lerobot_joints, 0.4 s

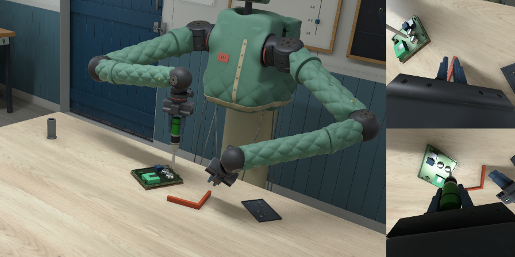R joints 74 23 -78 111 78 -100 68, 653 68 234, 1 0 -100, -29 96 0, 36. L joints 63 59 -83 103 116 -73 47, 646 255 77, -38 -56 -74, -35 83 -45, 14. Torso joints 713. Base. Camera 2084 1065 898, -79 -51 -35, -57 82 9
{"right_j1.pos": 74.2, "right_j2.pos": 23.3, "right_j3.pos": -78.4, "right_j4.pos": 111.1, "right_j5.pos": 77.5, "right_j6.pos": -99.5, "right_j7.pos": 68.0, "right_grip.pos": 33, "left_j1.pos": 62.5, "left_j2.pos": 58.9, "left_j3.pos": -83.2, "left_j4.pos": 102.8, "left_j5.pos": 115.6, "left_j6.pos": -72.8, "left_j7.pos": 47.3, "left_grip.pos": 12, "t1.pos": 713.0, "forward.pos": 0.0, "left.pos": 0.0, "turn_left.pos": 0.0}

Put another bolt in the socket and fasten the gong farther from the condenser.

{"right_j1.pos": 73.5, "right_j2.pos": 24.4, "right_j3.pos": -78.8, "right_j4.pos": 111.3, "right_j5.pos": 76.9, "right_j6.pos": -99.1, "right_j7.pos": 67.2, "right_grip.pos": 23, "left_j1.pos": 61.9, "left_j2.pos": 60.9, "left_j3.pos": -82.4, "left_j4.pos": 105.6, "left_j5.pos": 109.5, "left_j6.pos": -74.9, "left_j7.pos": 19.5, "left_grip.pos": 5, "t1.pos": 713.2, "forward.pos": 0.0, "left.pos": 0.1, "turn_left.pos": 0.0}
